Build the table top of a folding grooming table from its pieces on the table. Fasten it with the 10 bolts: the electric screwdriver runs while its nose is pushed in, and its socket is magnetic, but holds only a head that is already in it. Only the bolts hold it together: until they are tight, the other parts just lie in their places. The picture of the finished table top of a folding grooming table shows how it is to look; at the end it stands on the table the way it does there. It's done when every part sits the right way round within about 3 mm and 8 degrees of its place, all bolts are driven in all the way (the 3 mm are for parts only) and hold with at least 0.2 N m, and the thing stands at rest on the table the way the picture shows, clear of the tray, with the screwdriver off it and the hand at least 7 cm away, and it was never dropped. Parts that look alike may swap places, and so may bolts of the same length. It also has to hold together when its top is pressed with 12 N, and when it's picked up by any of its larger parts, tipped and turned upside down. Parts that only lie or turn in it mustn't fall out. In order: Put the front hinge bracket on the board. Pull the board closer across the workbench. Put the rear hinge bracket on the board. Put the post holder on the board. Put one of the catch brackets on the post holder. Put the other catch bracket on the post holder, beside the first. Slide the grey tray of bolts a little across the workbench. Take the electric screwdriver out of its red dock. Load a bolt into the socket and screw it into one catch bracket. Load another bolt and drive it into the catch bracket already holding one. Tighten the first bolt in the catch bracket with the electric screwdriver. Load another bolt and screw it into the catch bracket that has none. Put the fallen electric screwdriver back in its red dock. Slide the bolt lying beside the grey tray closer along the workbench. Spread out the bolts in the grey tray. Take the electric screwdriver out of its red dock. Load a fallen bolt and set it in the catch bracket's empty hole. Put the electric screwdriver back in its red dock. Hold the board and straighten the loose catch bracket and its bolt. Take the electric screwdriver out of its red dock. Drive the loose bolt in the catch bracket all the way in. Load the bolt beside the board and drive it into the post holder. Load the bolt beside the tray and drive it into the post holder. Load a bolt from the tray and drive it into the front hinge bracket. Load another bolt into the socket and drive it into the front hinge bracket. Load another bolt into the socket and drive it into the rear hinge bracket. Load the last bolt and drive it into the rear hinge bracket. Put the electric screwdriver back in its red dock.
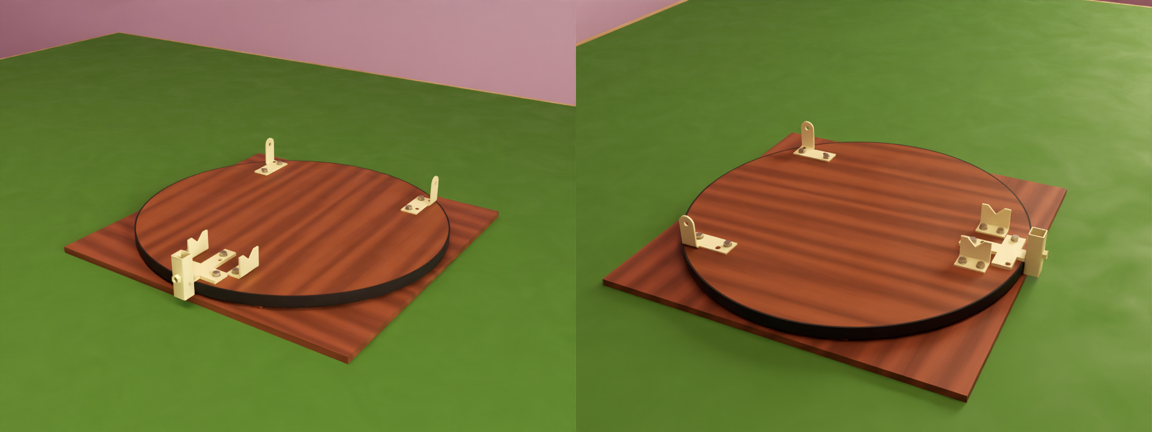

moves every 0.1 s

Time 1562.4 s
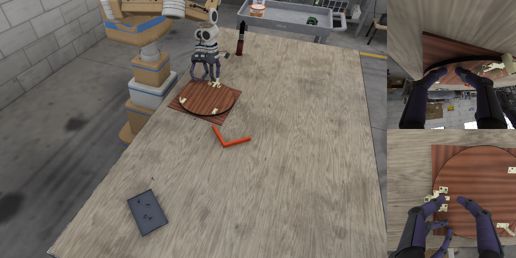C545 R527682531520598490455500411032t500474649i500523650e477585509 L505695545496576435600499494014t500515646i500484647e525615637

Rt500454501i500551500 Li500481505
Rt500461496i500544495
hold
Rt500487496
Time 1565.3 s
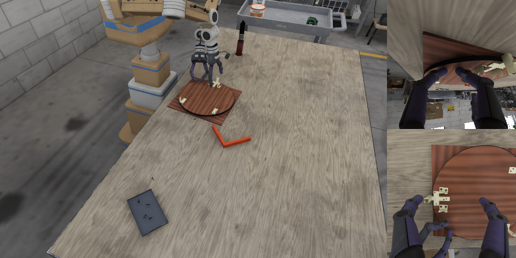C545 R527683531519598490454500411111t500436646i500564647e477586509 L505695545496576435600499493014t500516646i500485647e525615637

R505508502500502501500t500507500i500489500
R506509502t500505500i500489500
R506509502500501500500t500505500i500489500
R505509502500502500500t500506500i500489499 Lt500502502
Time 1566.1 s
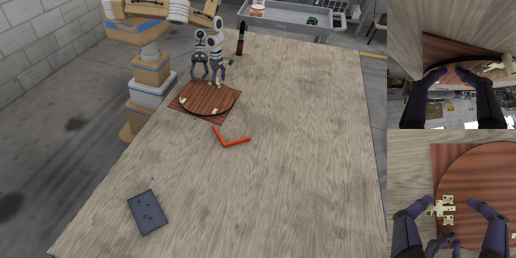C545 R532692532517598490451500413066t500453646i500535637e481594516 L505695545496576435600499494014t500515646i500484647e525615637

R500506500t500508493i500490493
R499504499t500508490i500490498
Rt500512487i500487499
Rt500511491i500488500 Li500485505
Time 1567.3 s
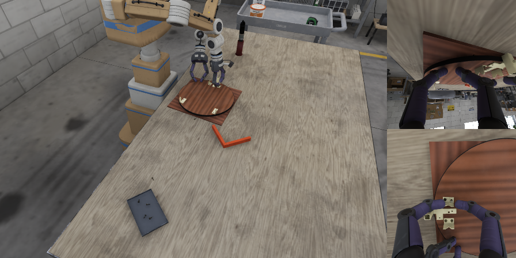C545 R533694532517598490450500413016t500481630i500514630e481596517 L505695545496576435600500493014t500516646i500485647e525615637

Rt500504500
Rt500500499i500498499
Rt500502498i500494497
Rt500505497i500490495
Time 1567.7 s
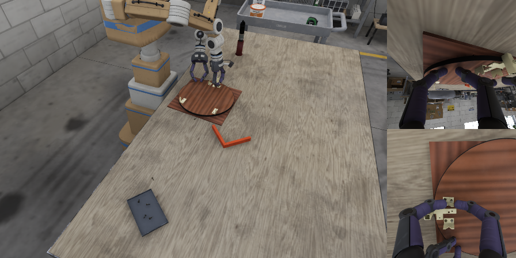C545 R533694532517598490450500413013t500483630i500513630e481596517 L505695545496576435600499493014t500516646i500485647e525615637

Rt500506497i500491495 Lt500501501
Rt500501502i500505503
Ri500508504
Li500486504
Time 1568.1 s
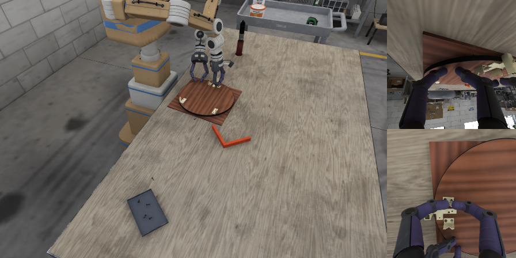C545 R533694532517598490450500413003t500488628i500508628e481596517 L505695545496576435600499494014t500515646i500484647e525615637

hold
hold
hold
hold
hold
hold
Li500487504
hold
hold
hold
hold
hold
Lt500502500
Li500488504
hold
hold
hold
Lt500500501
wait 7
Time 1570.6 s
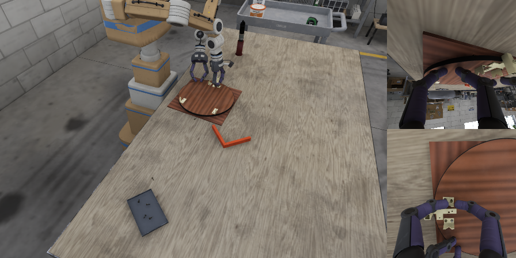C545 R533694532517598490450500413010t500486630i500513630e481596517 L505695545496576435600499494014t500516646i500485647e525615637

hold
hold
hold
Li500488504
hold
hold
hold
hold
hold
hold
Li500489504
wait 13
Li500490504
hold
hold
hold
hold
R498500500 Lt500500501
hold
R499500500500500499500
R499501500
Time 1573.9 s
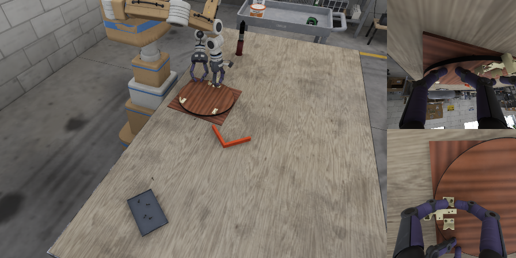C545 R532694533518598490450500413010t500486630i500513630e481596516 L505695545496576435600499494014t500515646i500484647e525615637

R499502500 Lt500501500
R499503500
R499503500
R498503500
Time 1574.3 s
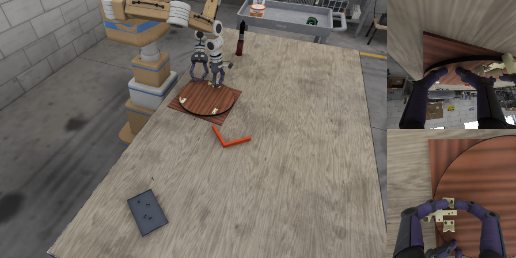C545 R533696533518598490450500413010t500486630i500513630e481597517 L505695545496576435600499493014t500516646i500485647e525615637

R498503500
R498502500 Lt500499500
R498502500t500499500 Li500490503
R498502500
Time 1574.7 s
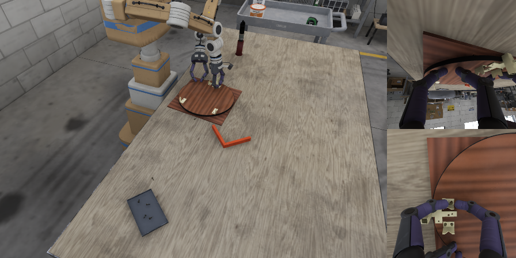C545 R532697532518598490450500413010t500486630i500513630e481598517 L505695545496576435600499493014t500516646i500485647e525615637

R498502500
hold
R499500501
hold
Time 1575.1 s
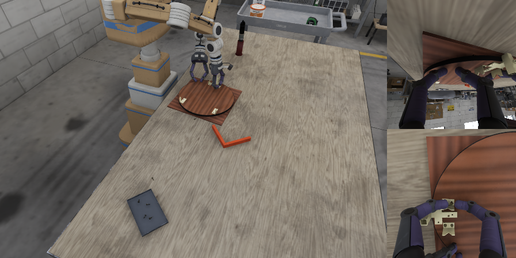C545 R532698533518598490450500413011t500486630i500513630e481599517 L505695545496576435600499494014t500515646i500484646e525615637

hold
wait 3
Rt500499501 L499499500500500500500i500491503
hold
Li500493503
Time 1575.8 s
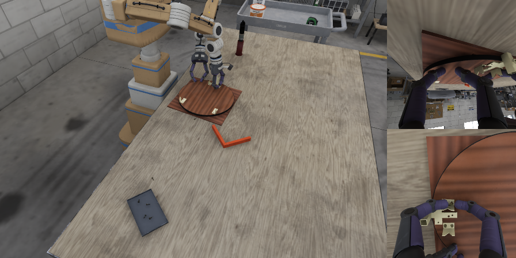C545 R533698533518598490450500413011t500486630i500513630e481599517 L505695545496576435600500494018t500515646i500480648e526615637

Lt500501500
Li500497502
Rt500500501 Li500498501
Li500498501
Li500499500
Li500499500
Li500500499
Li500501500
Li500501500
Li500502500
Rt500499500
Li500503499
R499499500
Li500504499
hold
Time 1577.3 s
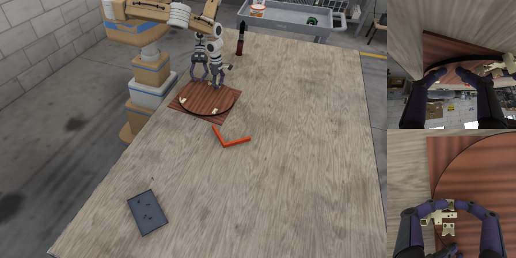C545 R533698532518598490450500413011t500486630i500513630e481599517 L505695545496576435600500493015t500516646i500484647e525615637

Li500503499
hold
hold
hold
Rt500501500 Li500499500
hold
hold
hold
hold
Rt500499500
hold
hold
hold
Lt500500501
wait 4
Rt500500501 Lt500501500
hold
hold
Lt500501500
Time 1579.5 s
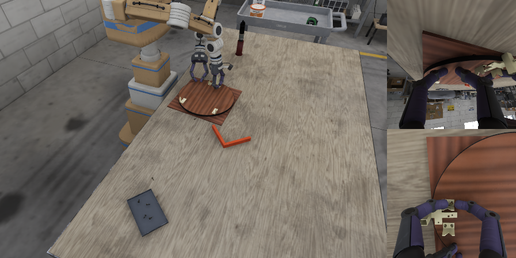C545 R533698532518598490450500413011t500486630i500513630e481599517 L505695545496576435600499494013t500515646i500485646e526615637

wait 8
Lt500501500
Rt500499500
hold
hold
hold
Rt500505500i500495500
hold
hold
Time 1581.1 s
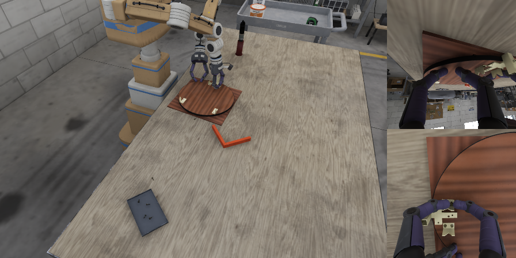C545 R533698532518598490450500413003t500490630i500510630e481599517 L505695545496576435600499494013t500516646i500485646e525615637

Rt500504500i500495500
Rt500504500i500495500
Ri500500501
Rt500501498i500496498 Lt500501501
Rt500501497i500495496
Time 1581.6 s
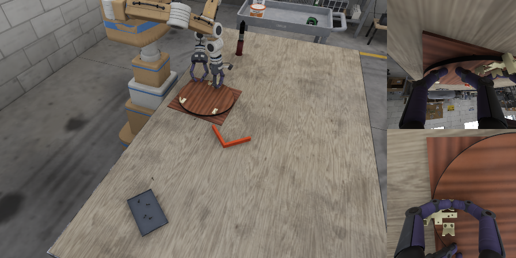C545 R533698532518598490450500413000t500492631i500508631e481598517 L505695545496576435600499494013t500516646i500485646e525615637

Rt500503497i500493496
Ri500494497
Ri500495498
Rt500503499
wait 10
Lt500501500
hold
hold
R499497501
hold
R499497501i500494497
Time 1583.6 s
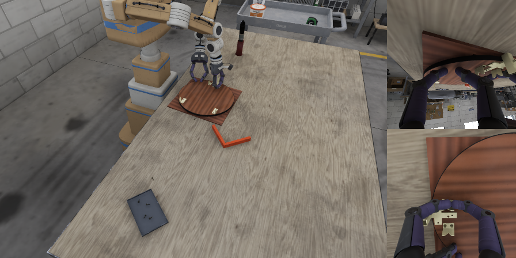C545 R533698532518598490450500413000t500492630i500507631e481598517 L505695545496576435600499494013t500515646i500485646e526615637

R498496501
hold
hold
R499497501
Ri500495496
Rt500504497i500494496
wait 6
Lt500502501
hold
hold
Lt500501501
Rt500504498
hold
hold
hold
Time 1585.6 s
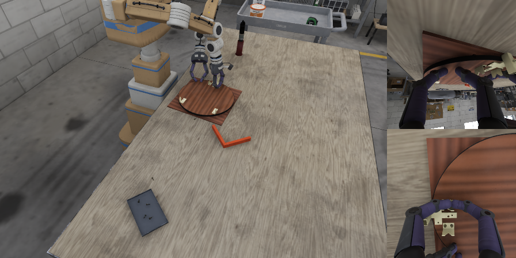C545 R533698532518598490451500413000t500492631i500507631e481598517 L505695545496576435600499494013t500515646i500485646e526615637

hold
hold
hold
Lt500502500
hold
hold
hold
hold
hold
hold
Ri500493495
hold
hold
Lt500501501
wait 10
Lt500502500
hold
hold
hold
hold
hold
hold
hold
Lt500501501
R498497501
R498496501
hold
R498496502
R497495502
Lt500502501
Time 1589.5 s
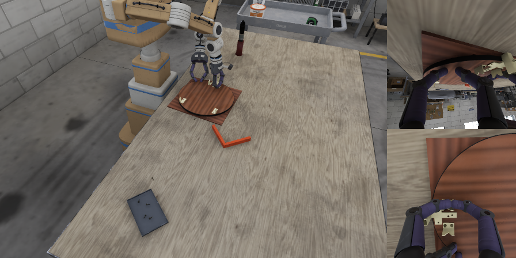C545 R532697533518598490451500413000t500493631i500506631e481598517 L505695545496576435600499494013t500515646i500485646e526615637

R499495500t500504497i500494496
hold
Ri500495497
Rt500505496i500494496
Rt500506496i500493496
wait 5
Rt500507495i500493495
Ri500492495
hold
hold
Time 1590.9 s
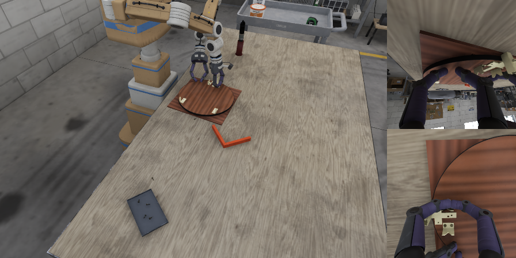C545 R533697532518598490450500413000t500493632i500504631e481598517 L505695545496576435600499494013t500516646i500485646e526615637

Lt500502500
hold
Rt500508494i500491494
hold
Lt500502501
hold
hold
hold
hold
hold
hold
hold
Lt500501501
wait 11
Lt500502500
hold
hold
hold
hold
hold
Lt500501501
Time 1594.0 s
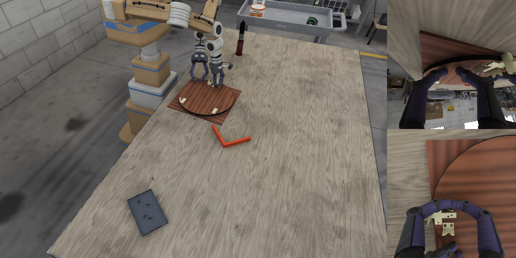C545 R533697532518598490450500413000t500493632i500504631e481598517 L505695545496576435600499494014t500516646i500485646e525615637

hold
hold
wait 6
Lt500501500
R498498500
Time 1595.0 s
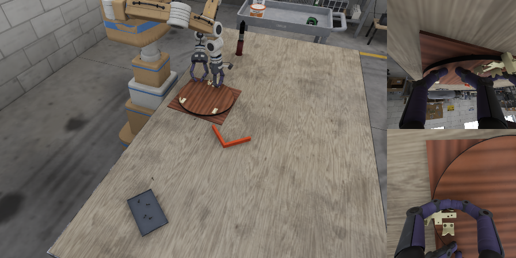C545 R533697532518598490450500413000t500493632i500504631e481598517 L505695545496576435600499494013t500515646i500485646e526615637

hold
R498499500
R498500500
Rt500509494i500490493
R499501500i500489492
Rt500509493
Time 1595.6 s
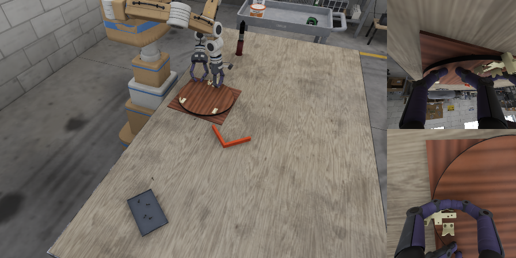C545 R533697532518598490450500413000t500493631i500504630e481598517 L505695545496576435600499494014t500516646i500485646e525615637

Rt500505495i500493495
Rt500498498i500502499
Rt500493500i500509501 Lt500500501
Ri500510501
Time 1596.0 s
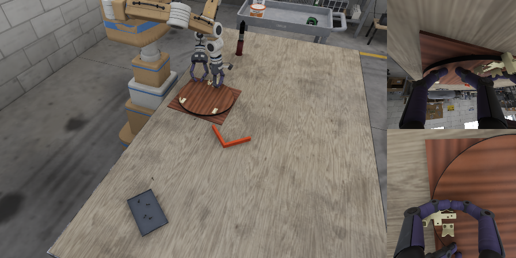C545 R533698532518598490450500413001t500489630i500507629e481598517 L505695545496576435600499494013t500515646i500485646e525615637

Rt500494500i500511502
Ri500505501
Rt500499499
Ri500499500 Lt500501500
Rt500501500
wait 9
Lt500501500
hold
L499500500
L499502500
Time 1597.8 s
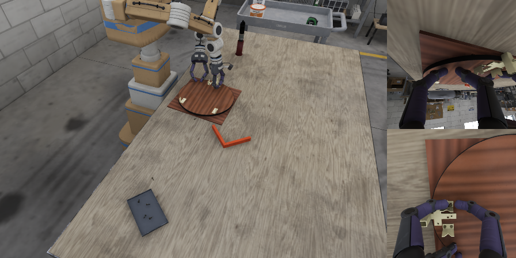C545 R533698532518598490450500413010t500486630i500513630e481598517 L505695545496576435600499494013t500515646i500485646e525615637

L499503501
L499504501i500499501
L499506501
L499505502
